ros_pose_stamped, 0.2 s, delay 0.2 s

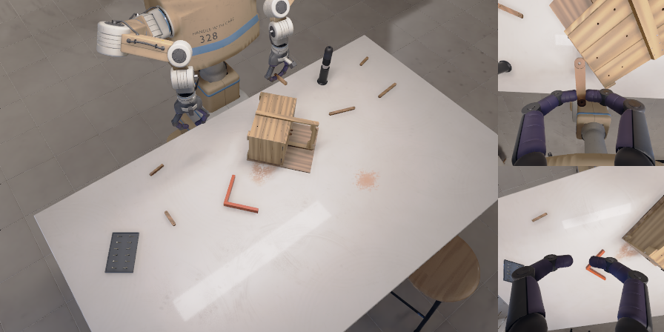R 388 -326 1009, 1 0 -100, 28 96 1, 22, tips 0 -19 130, 0 19 131. L 358 80 980, 1 1 -100, 9 -100 -1, 7, tips 0 12 129, 0 -11 130. Base. Camera 1227 -703 2135, -44 33 -84, 59 81 0
right_pose: {position: {x: 0.3876, y: -0.3258, z: 1.0092}, orientation: {x: 0.141, y: 0.990, z: 0.003, w: 0.004}}
right_gripper: {position: 0.0220}
right_thumb: {thumb_x: 0.0000, thumb_y: -0.0195, thumb_z: 0.1300}
right_index: {index_x: 0.0000, index_y: 0.0191, index_z: 0.1306}
left_pose: {position: {x: 0.3578, y: 0.0801, z: 0.9797}, orientation: {x: -0.999, y: -0.045, z: -0.003, w: 0.003}}
left_gripper: {position: 0.0067}
left_thumb: {thumb_x: 0.0000, thumb_y: 0.0125, thumb_z: 0.1289}
left_index: {index_x: 0.0000, index_y: -0.0109, index_z: 0.1301}
base: {forward: 0.0000, left: 0.0000, turn_left: 0.000}

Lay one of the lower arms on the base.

right_pose: {position: {x: 0.3860, y: -0.3216, z: 1.0115}, orientation: {x: 0.140, y: 0.990, z: 0.002, w: 0.004}}
right_gripper: {position: 0.0219}
right_index: {index_x: 0.0000, index_y: 0.0190, index_z: 0.1305}
left_pose: {position: {x: 0.3561, y: 0.0836, z: 0.9798}, orientation: {x: -0.999, y: -0.044, z: -0.003, w: 0.002}}
left_gripper: {position: 0.0000}
left_thumb: {thumb_x: 0.0000, thumb_y: 0.0052, thumb_z: 0.1248}
left_index: {index_x: 0.0000, index_y: 0.0020, index_z: 0.1223}
base: {forward: 0.0088, left: -0.0185, turn_left: -0.001}
